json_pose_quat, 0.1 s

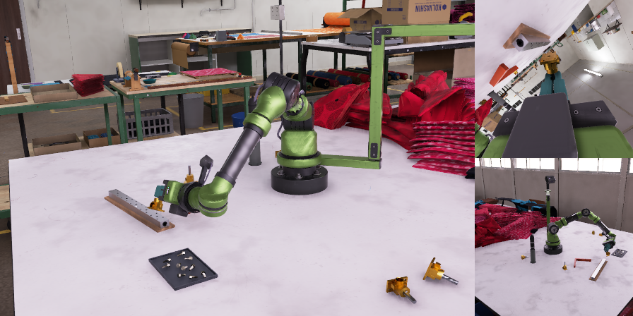R 408 -232 102, -49 -85 -18, 71 -51 48, 7. Camera 1451 399 540, -89 -36 -29, -37 93 -4
{"arm": {"position": [0.408, -0.232, 0.102], "rotation": [0.452, 0.740, 0.204, -0.454], "gripper": 0.007}}

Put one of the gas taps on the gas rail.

{"arm": {"position": [0.393, -0.251, 0.103], "rotation": [0.396, 0.668, 0.298, -0.555], "gripper": 0.000}}
